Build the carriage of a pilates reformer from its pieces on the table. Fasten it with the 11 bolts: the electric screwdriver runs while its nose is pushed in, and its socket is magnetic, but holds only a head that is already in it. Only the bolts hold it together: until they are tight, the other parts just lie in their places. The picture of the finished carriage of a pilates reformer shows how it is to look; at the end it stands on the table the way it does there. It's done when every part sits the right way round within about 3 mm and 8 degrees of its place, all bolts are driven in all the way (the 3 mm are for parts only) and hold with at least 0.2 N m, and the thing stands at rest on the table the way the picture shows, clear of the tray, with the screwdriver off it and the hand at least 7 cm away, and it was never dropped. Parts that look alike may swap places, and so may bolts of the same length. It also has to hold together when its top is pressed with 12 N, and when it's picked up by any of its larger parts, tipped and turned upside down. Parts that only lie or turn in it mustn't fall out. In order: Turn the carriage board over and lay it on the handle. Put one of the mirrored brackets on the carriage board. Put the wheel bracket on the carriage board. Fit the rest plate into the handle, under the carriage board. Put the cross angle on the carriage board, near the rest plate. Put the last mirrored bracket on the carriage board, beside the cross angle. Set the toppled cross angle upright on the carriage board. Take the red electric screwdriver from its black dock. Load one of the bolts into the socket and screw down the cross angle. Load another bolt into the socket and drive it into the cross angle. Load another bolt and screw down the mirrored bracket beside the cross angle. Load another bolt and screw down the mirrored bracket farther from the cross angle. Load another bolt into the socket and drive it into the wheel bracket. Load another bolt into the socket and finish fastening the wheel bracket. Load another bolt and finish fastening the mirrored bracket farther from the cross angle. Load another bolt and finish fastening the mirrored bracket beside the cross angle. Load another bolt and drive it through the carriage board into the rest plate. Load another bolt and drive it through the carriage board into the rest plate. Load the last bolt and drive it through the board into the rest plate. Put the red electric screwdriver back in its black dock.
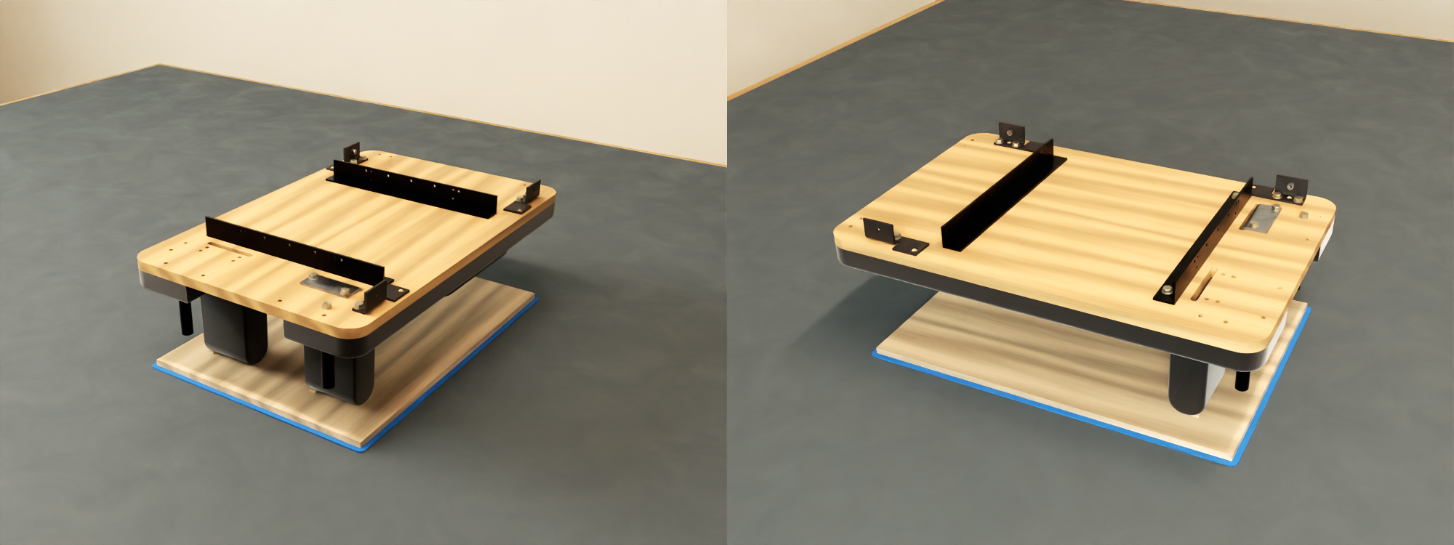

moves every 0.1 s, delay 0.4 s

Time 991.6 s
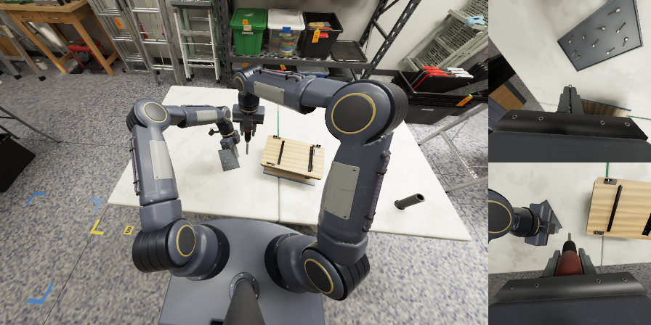C558 R502628363500600500599500489035e548546302 L490675366529588462533528590002e431582336

L506493495478472504500
L507493495478472504500
L506494495477473504500
L506493496477475503500
L506493496476475503500
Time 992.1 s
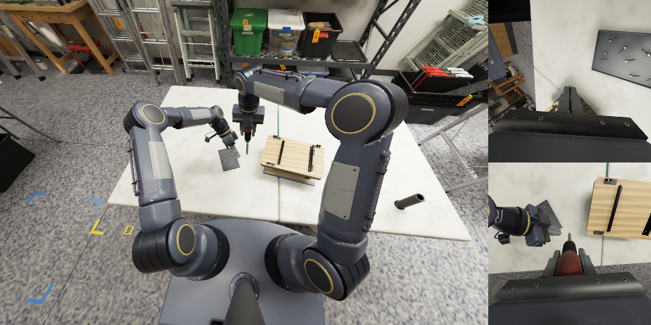C558 R502628363500600500599500489035e548546302 L492672364548575454481560578002e428584336

L506493496475475503500
L506494497474476503500
L506496497473477503500
L505497497472478503500
L505498497472479502500
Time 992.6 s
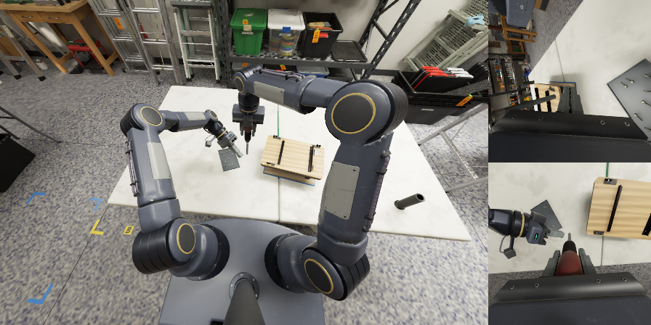C558 R502628363500600500599500489035e548546302 L496668362566559454448581528002e425586336

L505499497472479501500
L505500497471479501500
L505501497471480500500
L505503498470482499500
L505505498469483498500
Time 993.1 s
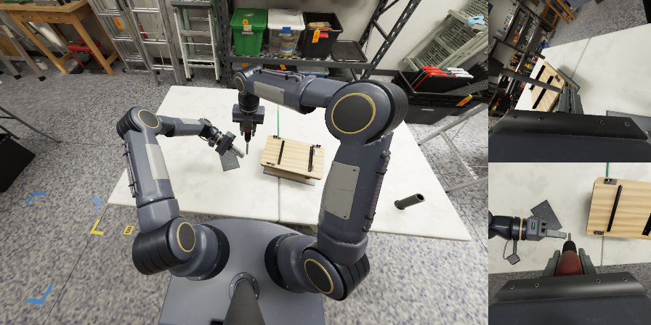C558 R502628363500600500599500489035e548546302 L498666361581542459444577470002e421589335

L505507498469483498500
L504507499471484498500
L504506499474486498500
L503505499479489498500
L502503499488493499500
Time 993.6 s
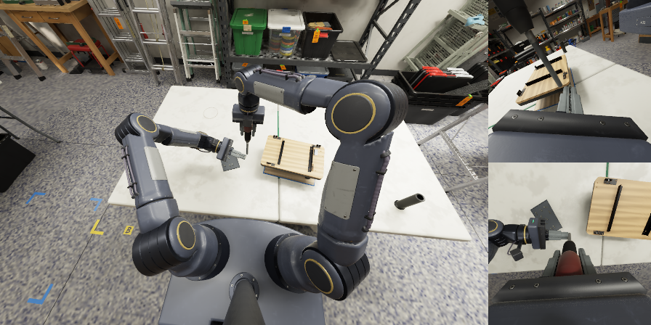C558 R502628363500600500599500489035e548546302 L501668361594521474467540414002e417595335

L501501499495497500500
L501499499
hold
hold
hold
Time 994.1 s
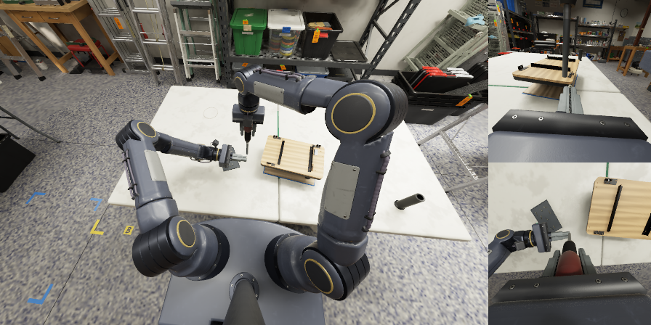C558 R502628363500600500599500489035e548546302 L502671361599510490489501401002e414600334

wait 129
L501499500
L502495504
L503492508
L502491507
L501493503
L500493500
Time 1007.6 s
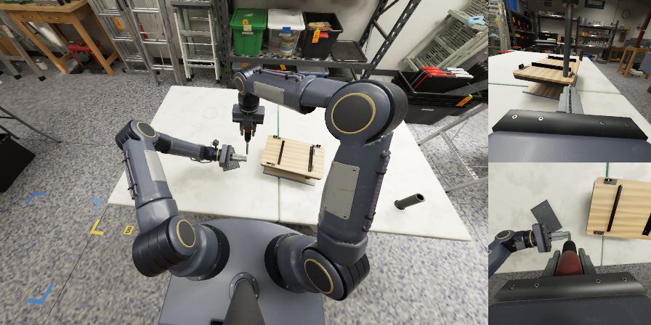C558 R502628363500600500599500489035e548546302 L502671361599511490490500401002e414600334

L501493499
L501493499
L501493499
L501493499
hold
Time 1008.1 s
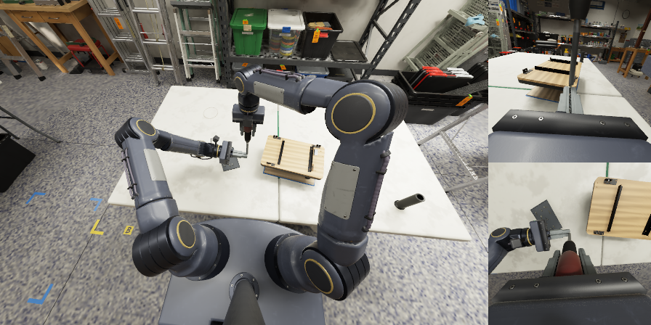C558 R502628363500600500599500489035e548546302 L503667364599511490490500401002e415598334

hold
hold
hold
L500498499
hold
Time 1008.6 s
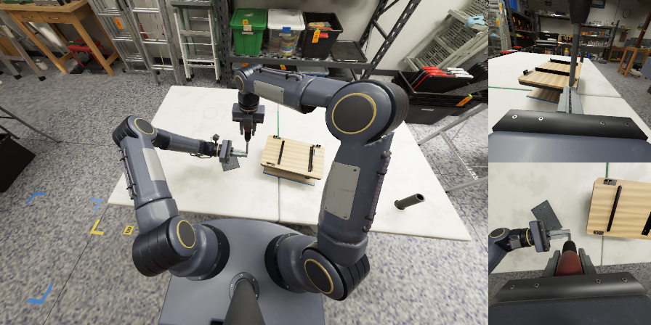C558 R502627363499600500599501490035e548546302 L503666364599512490490500401001e415596334

hold
L501498499
hold
hold
hold
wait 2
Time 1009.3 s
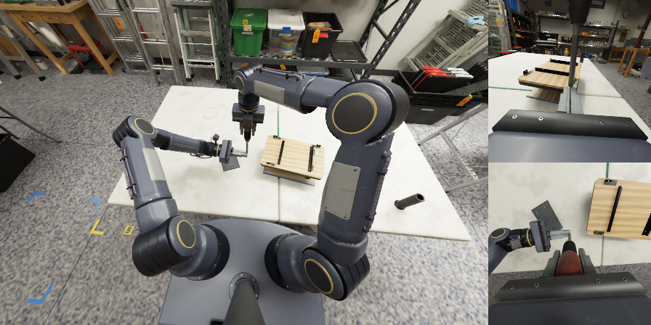C558 R502627363499600500599501489035e548546302 L503666364599511490490500401001e415596334

L500496499
L500495499
hold
L501497499
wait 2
L500499499
L500500499
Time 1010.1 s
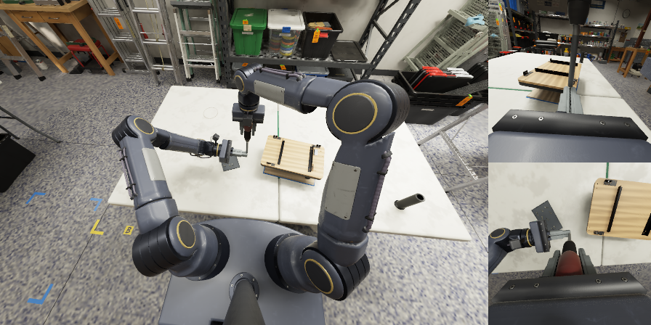C558 R502626363499600500599501490035e548546302 L503665364599511490490500401001e415595334

hold
hold
hold
hold
hold
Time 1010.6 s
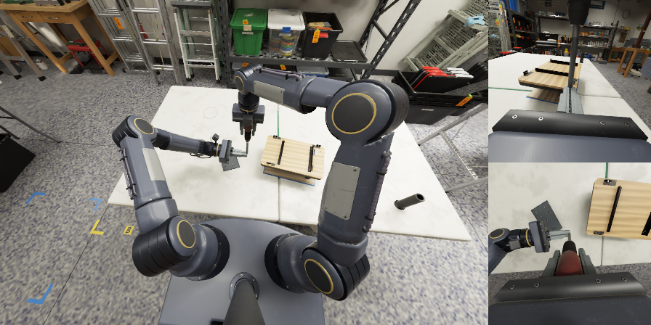C558 R502627363500600500599500489035e548546302 L503665364599511490490500401002e415596334

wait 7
L501499499500500499515
hold
hold
hold
hold
hold
R502498498 L497499499500500501500
R505498498 L491499500501501502500
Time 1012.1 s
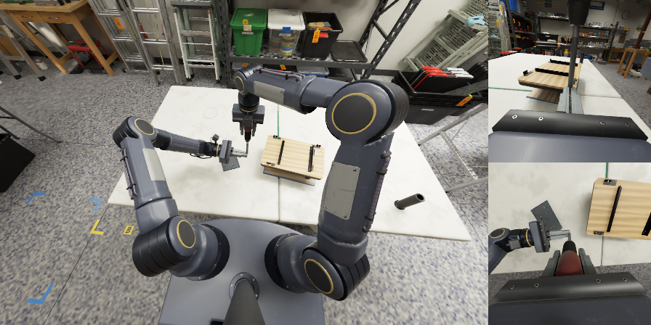C558 R502627363500600500599500489035e548546302 L503666364599510490490500401008e415596334

R511498497 L485502502503502505500
R520498496 L482507504506504511503
R531499494 L482512506509508517497
R541500491 L484517508512511523500
R547499489 L485521509514512527493
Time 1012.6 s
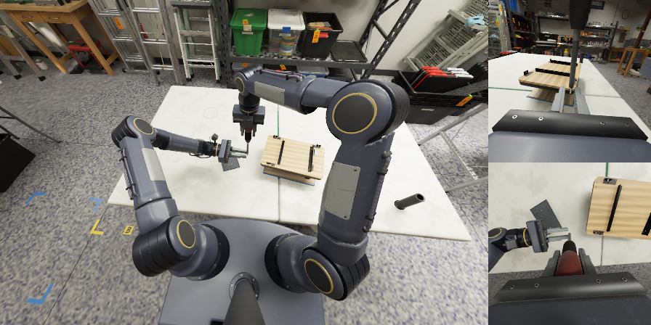C558 R503628362500600500599500490035e548546302 L501665364599511489489500401017e414595334

R548496489499500500500 L485522508515513529500
R548496489 L484522509515514529500
R547497491 L485521511515513529500
R546498491500500500500 L484521513515513530497
R546498491 L483520513515513530500
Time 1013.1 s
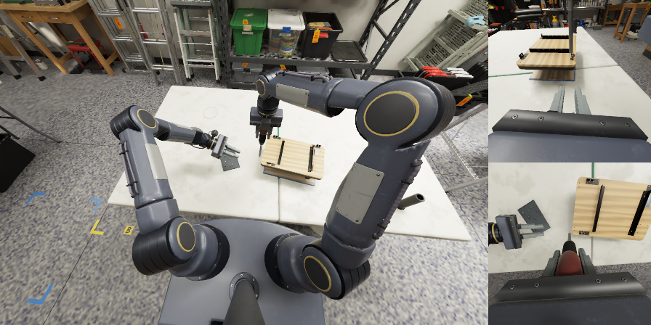C558 R520628359499600500599501489035e559542296 L492673368587545480472512405013e422585334

R547499490 L482520513515514530500
R546500490 L482518512515513528500
R547500489 L484515512514512526500
R547499488 L487512510512510523500
R542501488499500500500 L491508506508507516500
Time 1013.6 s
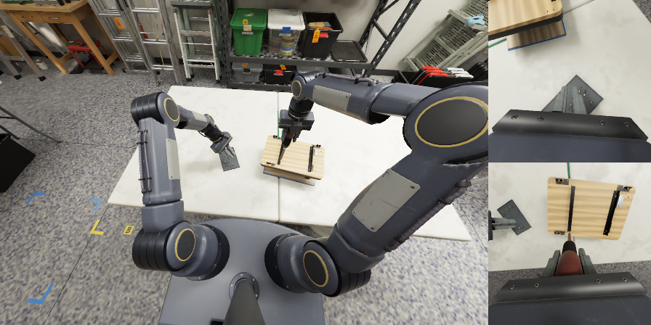C558 R545627354499600499599501490035e571538286 L483685374545588483443513419010e443574335

R537504490 L495504502504503508500
R528507493
R516509497
R507507499
R502503499
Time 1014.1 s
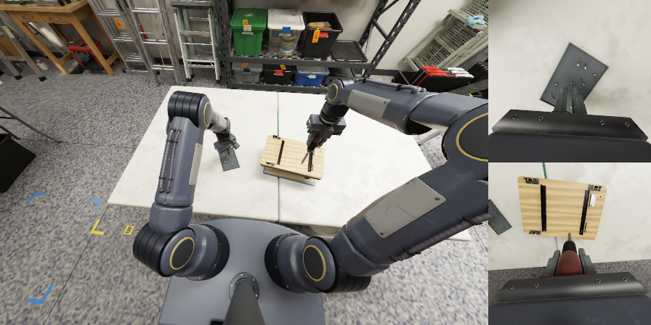C558 R569628349499600499599501490035e578537278 L475692381502600499425501434010e465572333

hold
hold
hold
hold
hold
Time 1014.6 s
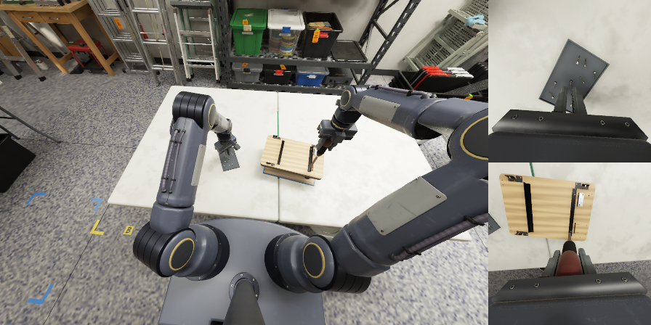C558 R578632348499600499599501489035e580538278 L475692381500600500424500435010e467572332

hold
hold
hold
hold
hold
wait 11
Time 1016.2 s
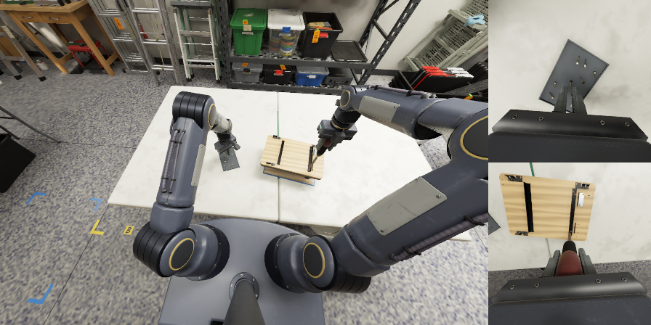C558 R578632348499600499599501489035e580538278 L475692381500600500424500435010e467572332

hold
hold
hold
hold
hold
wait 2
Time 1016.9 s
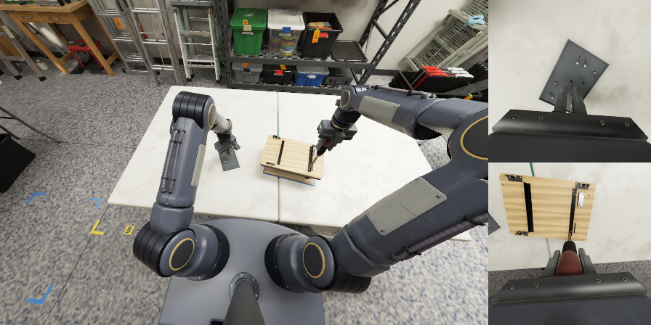C558 R578632348499600499599501489035e580538278 L475692381500600500424500435010e467572332

hold
hold
hold
hold
hold
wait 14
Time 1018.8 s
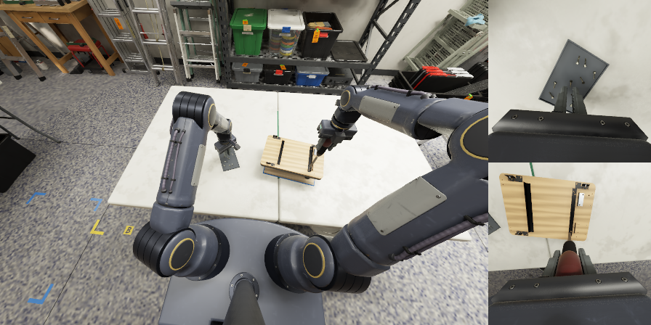C558 R578632348499600499599501489035e580538278 L475692381500600500424500435010e467572332

hold
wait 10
R500500498 L499503499
R500502496 L500507499
R500503496 L500511499
R499503498 L499511498
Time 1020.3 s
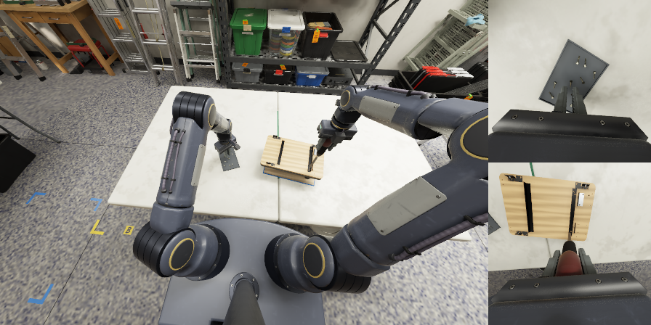C558 R578632348499600499599501489035e580538278 L475692381500600500424500435010e467572332

R499503498 L499510498
R499502498 L499507499
L499504500
R499500499
R499501500
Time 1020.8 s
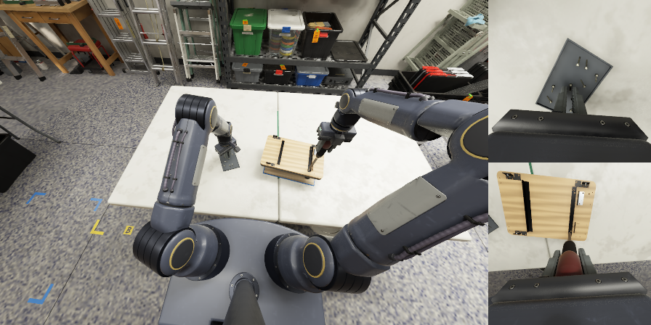C558 R578634347499600499599501489035e580538278 L475697380500600500424500435010e467575334

R499501499
R499501499
R499501499
hold
hold
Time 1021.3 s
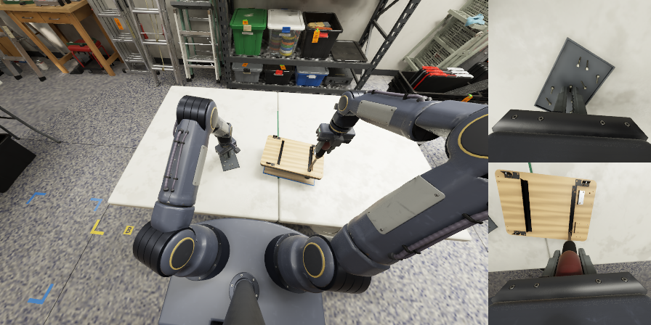C558 R578636347499600499599501489035e581538279 L475698381500600500424500435010e467577335

L499501499500500500490
hold
hold
hold
hold
hold
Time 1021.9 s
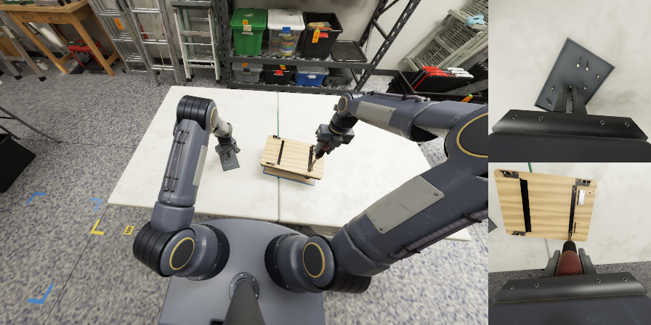C558 R578637347499600499599501489035e581539280 L475698381500600500424500435010e467577335

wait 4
R500500499
R500502499
R500504499
R499504499
hold
R499502499
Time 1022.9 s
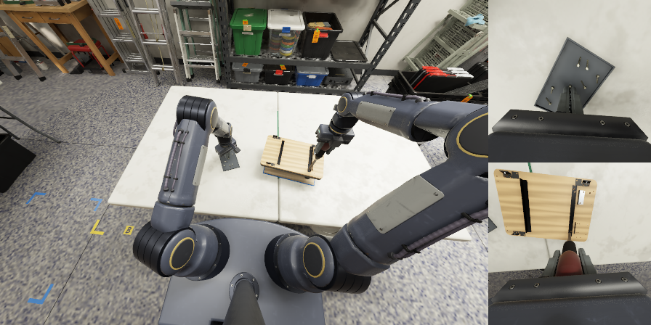C558 R578637347499600499599501489035e581539279 L475698381500600500424500435002e467577335

hold
hold
hold
R500502499
hold
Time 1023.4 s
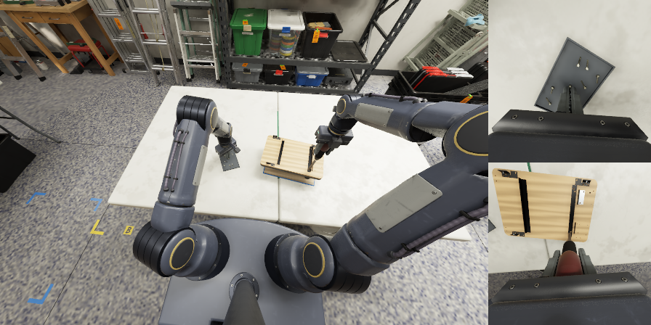C558 R578638347499600499599500489035e581539280 L475698381500600500424500435002e467577335

R499503499
hold
hold
hold
R499503498
hold
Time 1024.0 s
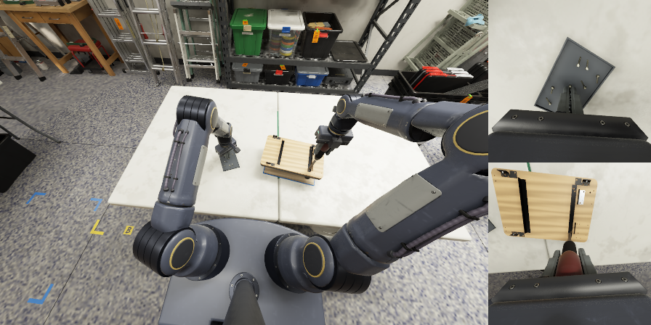C558 R578639347499600499599500489035e581539281 L475698381500600500424500435002e467577335

hold
R500503499
hold
R500503499
hold
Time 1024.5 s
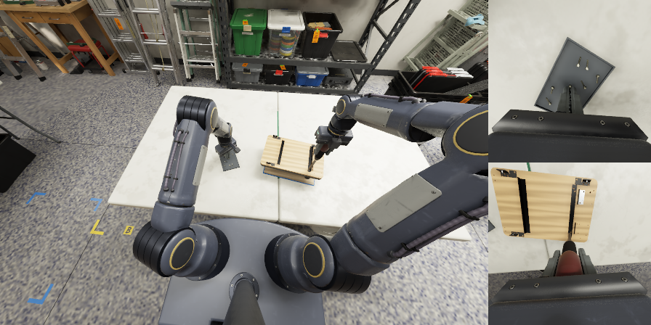C558 R578639347500600499599500489035e581539281 L475698381500600500424500435002e467577335

R499502499
hold
hold
hold
hold
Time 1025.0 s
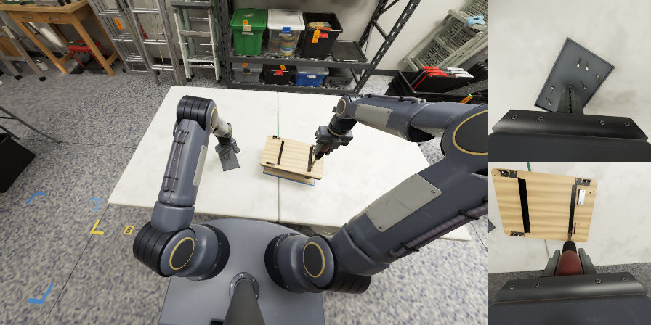C558 R578639347499600499599501489035e581539281 L475698381500600500424500435002e467577335

hold
R499502499
R499503499 L500497499
L500491499499499498500
L503484496497497494500
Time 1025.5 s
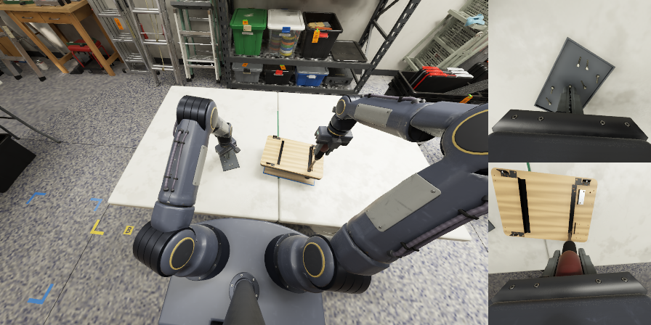C558 R578639347499600499599500489035e581539281 L475698381500600500424500435002e467577335

L508481491494495488500
L514482486491492482500
L519483483488489476500
L522484482485487472500
L522485483485487471500
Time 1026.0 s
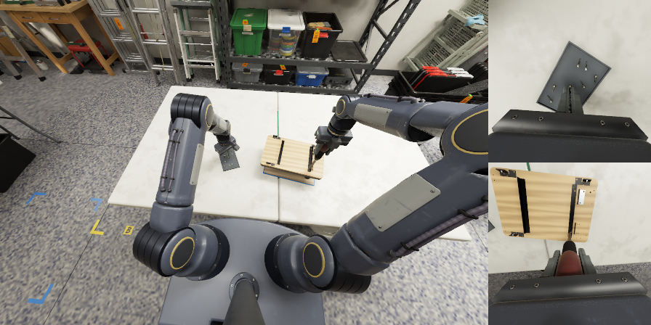C558 R578639347500600498599500489035e581539281 L475695380504600498426502433002e464574334

L522484483485487470500
L522482483485487470500
R500503499 L521482483485487470500
L521482484485486470500
L520481486485486471500
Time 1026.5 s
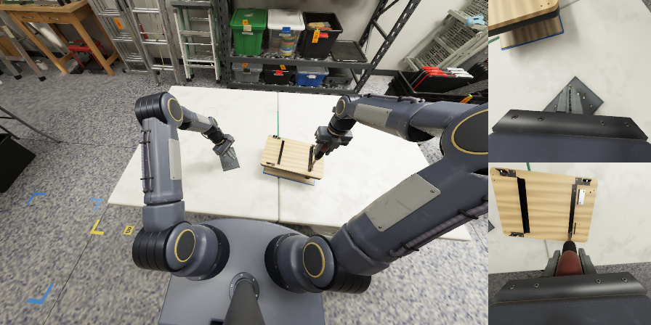C558 R578639347500600498599500489035e581539281 L487686371551584481447514416002e442575335

L519480488485487471500
R500503498 L517481490487488473500
L513484492489491478500
L508489494492493485500
R500503499 L504495497
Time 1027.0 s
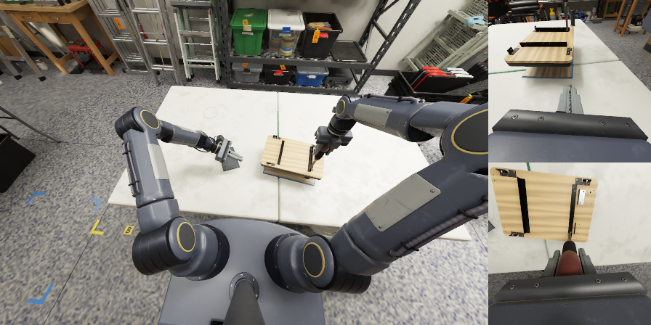C558 R578639347500600498599500489035e581539281 L498676364590539482476509403002e421588335

hold
R500503499
hold
R500504499
hold
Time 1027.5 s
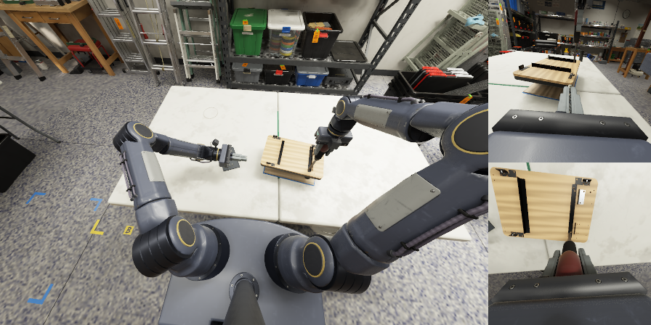C558 R579640347500600499599500489035e581539281 L502670361599511490490500400002e412601334

hold
hold
hold
L500499499500500499500
hold
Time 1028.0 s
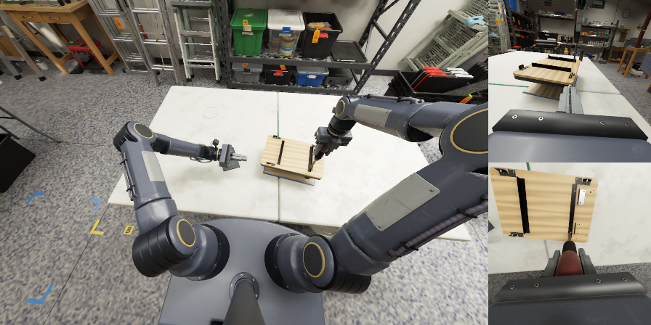C558 R579640347500600498599500489035e581539281 L502670361599511490490500401002e412601334

hold
hold
hold
hold
hold
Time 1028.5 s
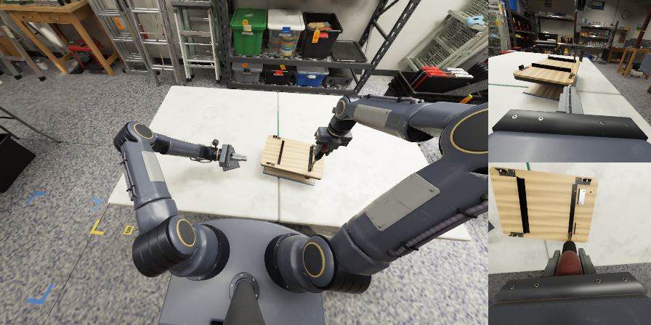C558 R579640347500600498600500490035e581539281 L502670361599510490490500401002e412601334

R499500499
R499497499
R492497501499500495500
R482499503496500487500
R474501505494500481500
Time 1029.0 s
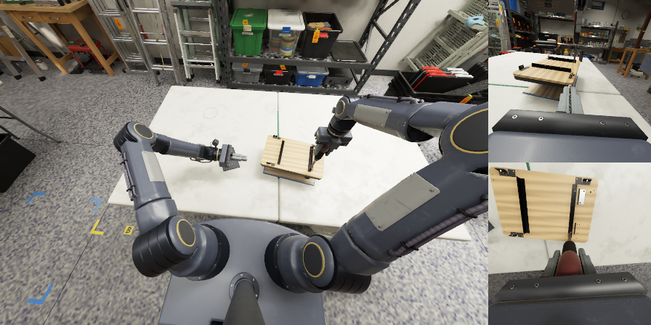C558 R579640347500600498599500489035e581539281 L502670361599510490490500401002e412601334

R471502506494500479500
R471505506494500478500
R473508505494500480500
R481507503495500486500
R490502501497500492500
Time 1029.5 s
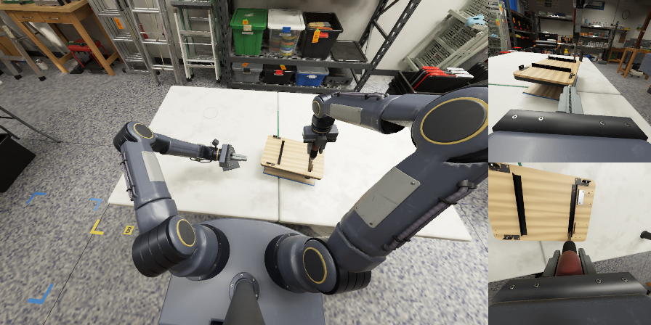C558 R571640349522597492597477490035e574540287 L502670361599510490490500401002e411601334

R500493499500500499500
R505485498501500503500
R506483497501500505500
R505485498502500506500
R498487499502500508500
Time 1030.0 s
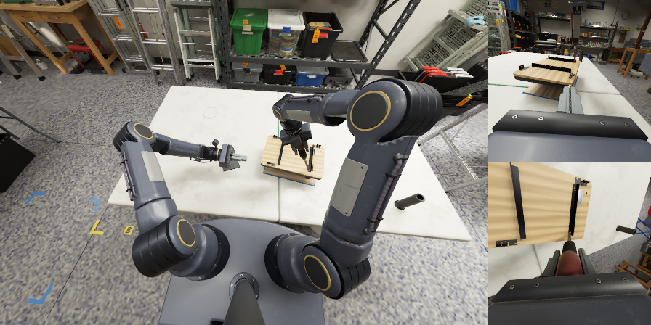C558 R561643351547587484587452493035e557545301 L502670361599510490490500401002e412601333

R489487500503500509500
R475489503503500509500
R463491505502500509500
R455492508502500509500
R451493509503500508500
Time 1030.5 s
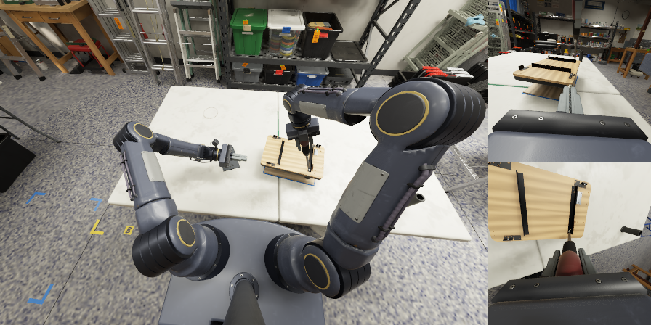C558 R561635351536592487592463492035e562541295 L502670361599510490490500401002e411601334

R451493510503500508500
R448493511503500509500
R449494511503500509500
R451494510503500508500
R453494508503500508500
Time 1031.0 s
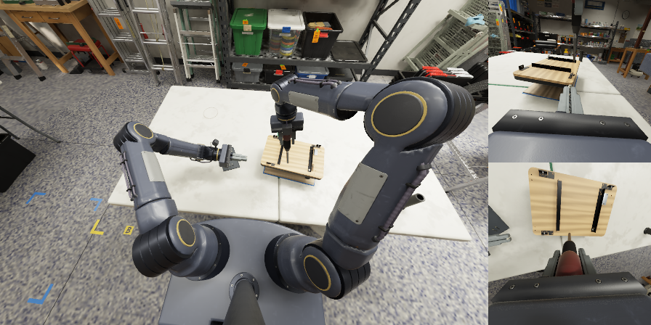C558 R540631355521597492597478490035e560541295 L502670361599510490490500401002e412601334

R453494506503500508500
R457495504502500507500
R467496503502500506500
R482497502501500504500
R494498500
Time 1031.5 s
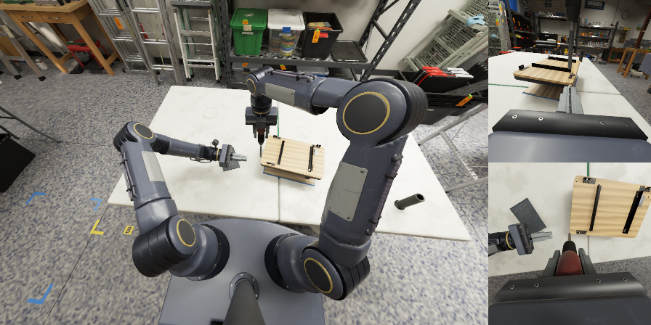C558 R513628361506600497599493489035e551544300 L502670361599510490490500401002e412601334

hold
R501498499
hold
hold
hold
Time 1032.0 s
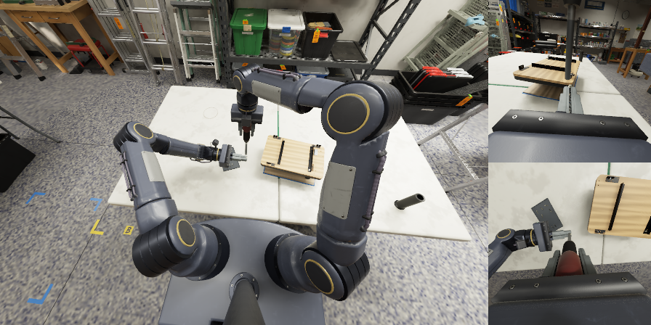C558 R501627362499600498599500490035e546546303 L502670361599510490490500401002e412601334

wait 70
R501500499
R502501499
R502501499
hold
hold
hold
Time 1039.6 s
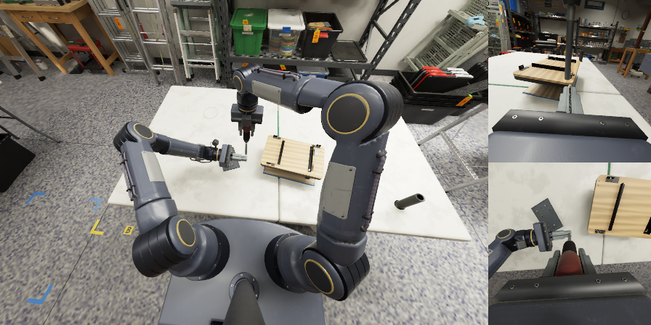C558 R501628362499600498599501489035e546546303 L502670361599510490490500401002e412601334

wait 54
L500497502
L498494506
L498493505
L500493502
L501493499
L501493498
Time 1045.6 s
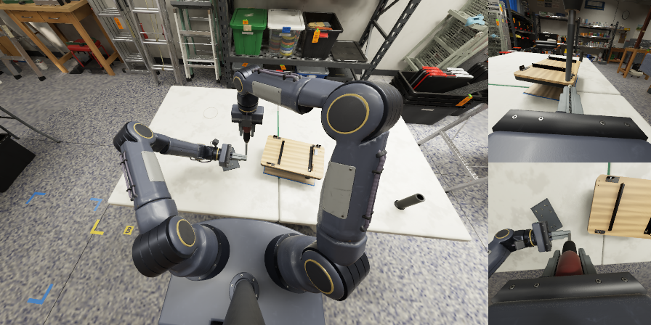C558 R501628362499600498599501489035e546546303 L502670362599510490490500400002e412601334

L501493498
L501493499
L502493499
hold
hold
